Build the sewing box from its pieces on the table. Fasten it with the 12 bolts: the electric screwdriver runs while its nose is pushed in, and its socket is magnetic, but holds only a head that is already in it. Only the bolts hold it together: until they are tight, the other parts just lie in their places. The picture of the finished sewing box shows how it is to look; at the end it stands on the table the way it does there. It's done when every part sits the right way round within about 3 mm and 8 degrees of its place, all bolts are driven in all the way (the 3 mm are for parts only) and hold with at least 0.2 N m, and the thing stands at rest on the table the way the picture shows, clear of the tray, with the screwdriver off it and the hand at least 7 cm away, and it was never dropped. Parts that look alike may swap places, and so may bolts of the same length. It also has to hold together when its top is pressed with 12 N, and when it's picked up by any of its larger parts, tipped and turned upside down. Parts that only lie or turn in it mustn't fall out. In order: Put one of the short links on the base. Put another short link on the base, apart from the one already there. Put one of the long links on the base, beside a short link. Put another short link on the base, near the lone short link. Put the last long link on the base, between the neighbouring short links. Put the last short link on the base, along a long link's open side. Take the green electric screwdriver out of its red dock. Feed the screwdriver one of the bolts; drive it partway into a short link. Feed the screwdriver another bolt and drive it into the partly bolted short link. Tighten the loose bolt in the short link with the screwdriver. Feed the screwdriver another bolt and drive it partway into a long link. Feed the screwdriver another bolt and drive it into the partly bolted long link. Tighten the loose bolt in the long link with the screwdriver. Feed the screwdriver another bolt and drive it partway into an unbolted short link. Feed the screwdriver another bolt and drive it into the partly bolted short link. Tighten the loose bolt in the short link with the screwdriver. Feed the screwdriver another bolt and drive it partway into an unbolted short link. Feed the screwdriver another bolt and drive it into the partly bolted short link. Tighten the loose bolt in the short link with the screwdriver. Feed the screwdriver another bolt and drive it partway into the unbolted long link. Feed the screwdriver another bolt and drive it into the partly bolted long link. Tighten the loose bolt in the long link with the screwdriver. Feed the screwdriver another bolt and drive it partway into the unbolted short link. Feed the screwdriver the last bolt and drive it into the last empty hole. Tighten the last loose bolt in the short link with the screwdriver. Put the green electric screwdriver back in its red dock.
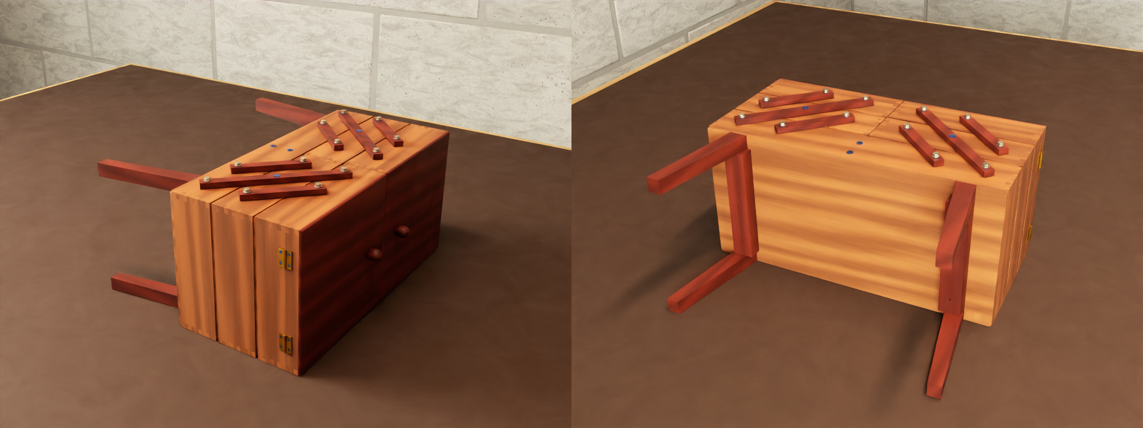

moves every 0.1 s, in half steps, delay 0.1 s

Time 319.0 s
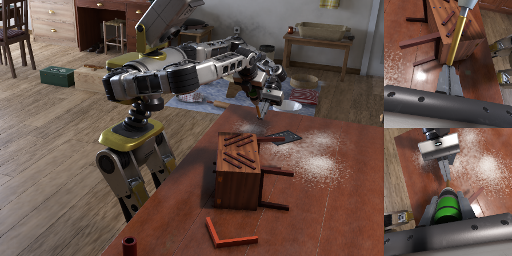C524 R563642649529582550587500450037e497600570 L573671667462567436413499550001e552622759

R499502502
R499498497
R498496496
R498494496
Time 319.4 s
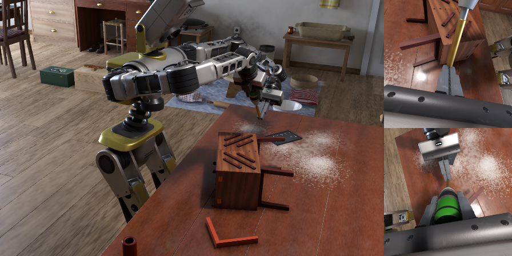C524 R563641649528581551587501450037e497600569 L572671666462566435413500550001e552622759

hold
hold
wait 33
L500498500500500500514
L500500500500500500510
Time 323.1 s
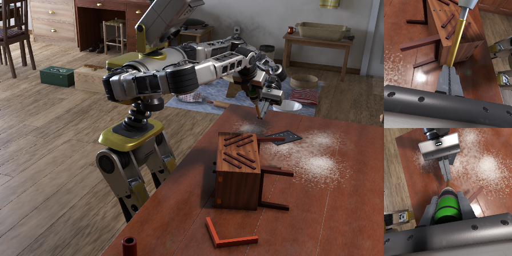C524 R563641649529581551587501450037e497599569 L572670666462566435413500550004e552622759

hold
R501496498
R499494497 L500498500
R497490493 L501494503
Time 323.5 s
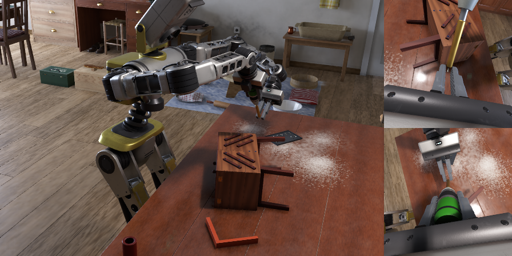C524 R563641649528581551587501450037e497599569 L572670666462566435413500550011e552622759

R492484490498500499500 L504490509
R487476487493500503500 L510492518503496499500
R479472488486500508500 L519498527509492496500
R474474489478500513500 L527512537521486489500
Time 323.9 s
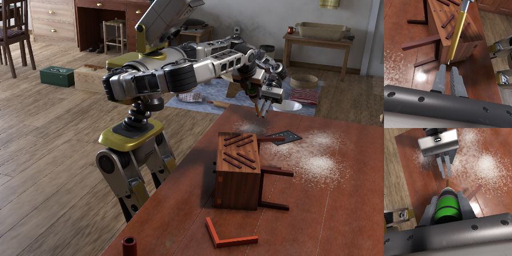C524 R561637646527584548587500450037e495596569 L574669668464567435413499548011e550621761

R468478491472500516500 L533532546533478484500
R467482489468500518500 L538546553544472482500
R468486491468500518500e503454546 L539552556548470482500
R470490492468500518500 L537554555550468483500e507490492
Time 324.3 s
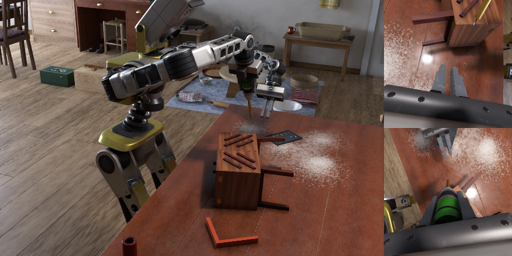C524 R554633644516595528587500450037e496586577 L581676679482585451406499533011e548621763

R469492493467500520500 L534554555550468486500
R474494494471500518500 L536554556549466492500
R481502493475500515500 L540556559545460494500
R492506490482500510500 L542556555536454498500
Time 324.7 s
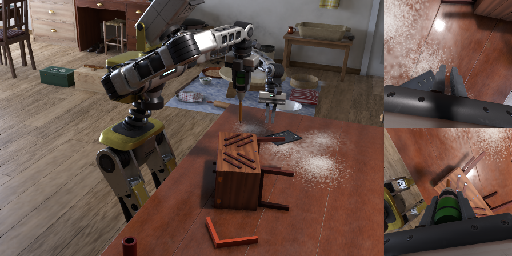C524 R548632642503600506587500450037e498580587 L589688691497598483400499508011e552620759

R502510492 L537558552525450501500e518502478
R509510493497500501500e503512507 L532556547516448500500
R507508497 L531550542509448501500e508508491
R503504499 L524540530503458499500
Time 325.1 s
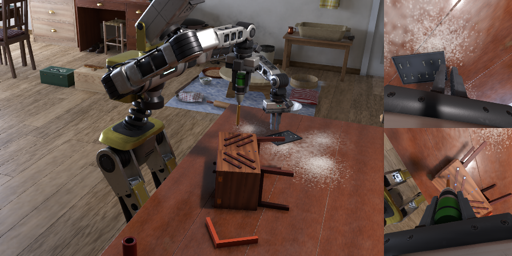C524 R548635641500600500587500450037e499581589 L597701702500600500404499471011e555622756

L516528516499474497500
L504526509500488500500
L501516503
hold
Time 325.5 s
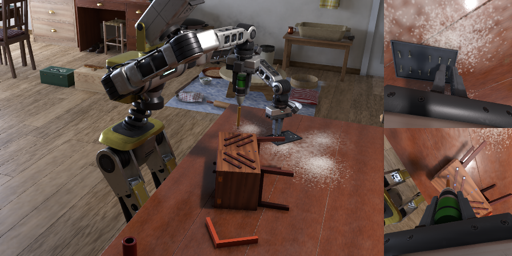C524 R549635641500600500587500450037e499581588 L599707706500600500411500454011e556623755

hold
L500500500
hold
hold
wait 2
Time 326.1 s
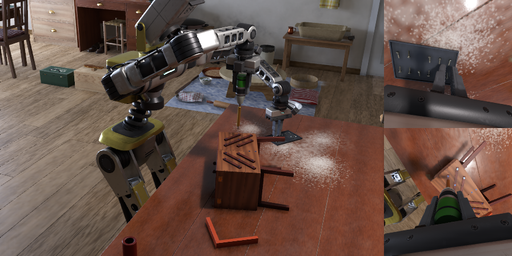C524 R549635641500600500587500450037e499581588 L599707706500600500411500455011e556623755

hold
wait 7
R502504501
R502510504
R505516508
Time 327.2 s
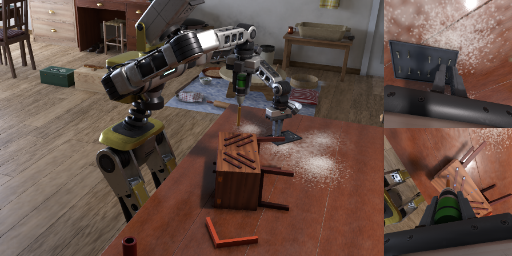C524 R549635641500600500587500450037e500581589 L599707706500600500411500455011e556623755

R505518508
R504514505
R501510503
R500506500
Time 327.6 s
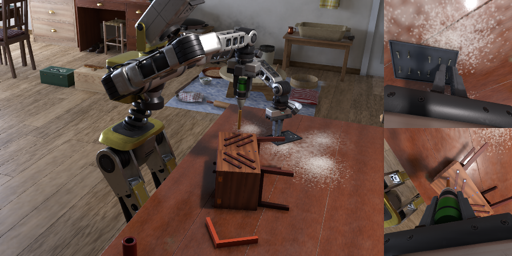C524 R550639642500600500587500450037e501583589 L599707706500600500411500455011e556623755

R500504500
hold
R499500502
R499502502
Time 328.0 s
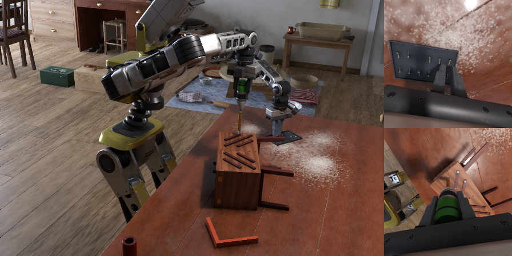C524 R550640642500600500587500450037e501583589 L599707706500600500411500455011e556623755

R500504500
R500502500
R500502500
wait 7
R499500497
R500498496
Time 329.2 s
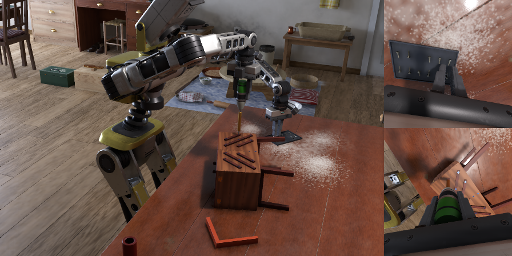C524 R550641642500600500587500450037e501583589 L599707706500600500411500455011e556623755

R501498494
hold
R499498502
R500498504
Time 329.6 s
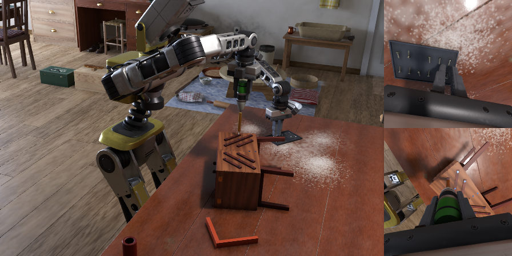C524 R550641642500600500587500450037e501583589 L599707706500600500411500455011e556623755

R500498504
R499500502
hold
hold
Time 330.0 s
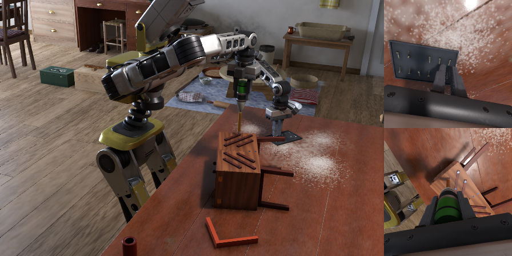C524 R550641642500600500587500450037e501584589 L599707706500600500411500455011e556623755

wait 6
R500500500
R500502500
hold
R499502502
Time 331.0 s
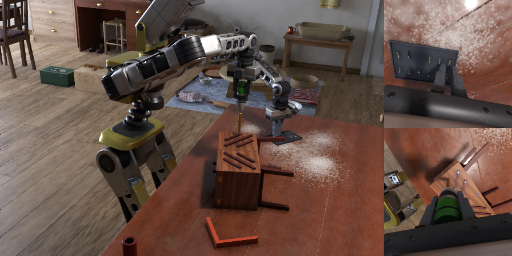C524 R550642642500600500587500450037e501584589 L599707706500600500411500455011e556623755

hold
R500502500
hold
R501500498
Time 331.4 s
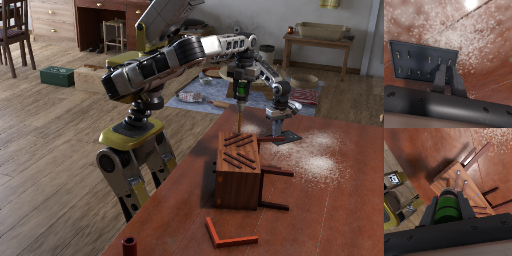C524 R550642642500600500587500450037e501584589 L599707706500600500411500455011e556623755

hold
hold
hold
hold
hold
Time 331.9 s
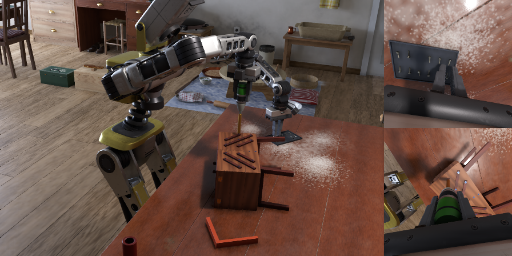C524 R550642642500600500587500450037e501584589 L599707706500600500411500455011e556623755

hold
hold
R498500499
R497500501
R495500501
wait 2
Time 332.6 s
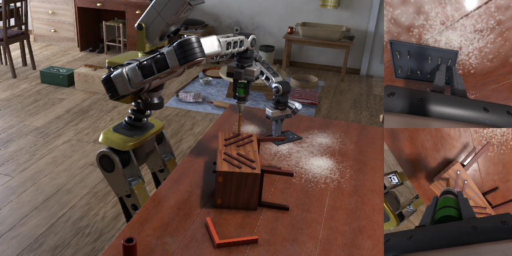C524 R549642642500600500587500450037e501584589 L599707706500600500411500455011e556623755

R504500498
R508500495
R504500500
R500500507
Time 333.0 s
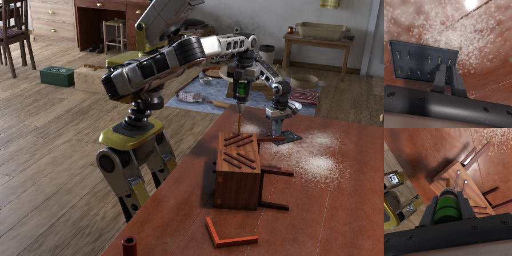C524 R550642642499600500587501450037e502584589 L599707706500600500411500455011e556623755

hold
R499500502
hold
hold
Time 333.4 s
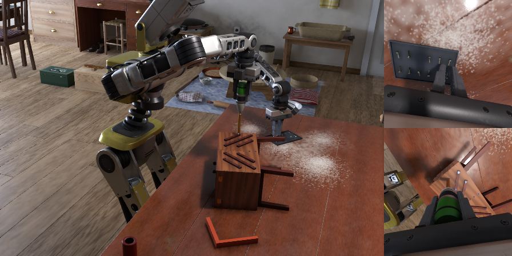C524 R550642642500600499587500450037e502584589 L599707706500600500411500455011e556623755

hold
hold
hold
hold
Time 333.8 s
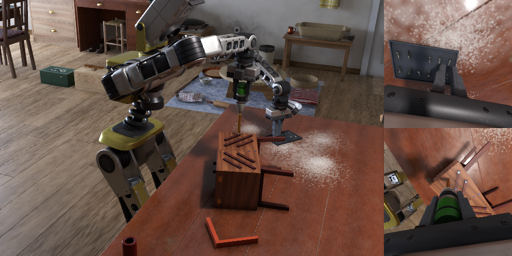C524 R550642642500600499587500450037e502584589 L599707706500600500411500455011e556623755

hold
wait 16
L500502500500500500503
R500504500 L499506502
R500508500 L499510502500500500495
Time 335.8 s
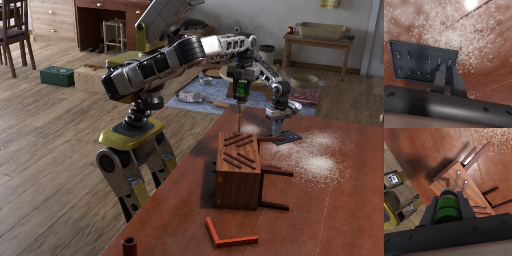C524 R550642642500600499587500450037e502584589 L599708706500600500411500455014e556623755

R501510498 L498518503
R503510499 L498526503
L497524501
R502508501 L498518499
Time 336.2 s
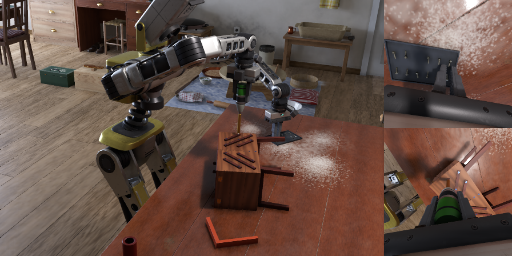C524 R550643642499600499587500450037e502585589 L599712706500600500411500454009e556624754

L502512501
L502508501
L502506501
L502506501
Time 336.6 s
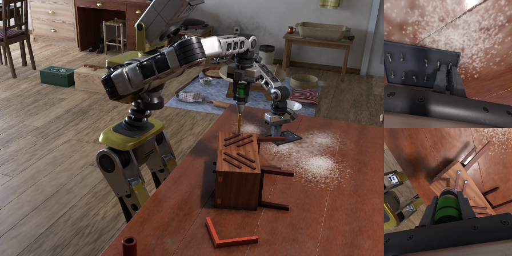C524 R550643642499600499587500450037e502585589 L599714706500600500411500455009e556625753

hold
hold
hold
hold
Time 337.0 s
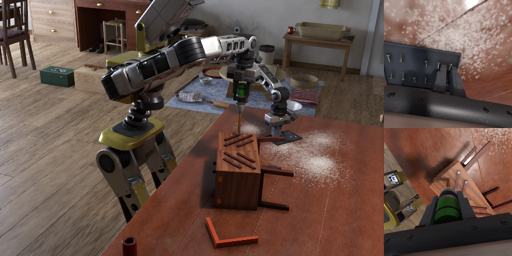C524 R550643642499600499587500450037e502585589 L599715706500600500411500455009e557625753

hold
hold
hold
hold
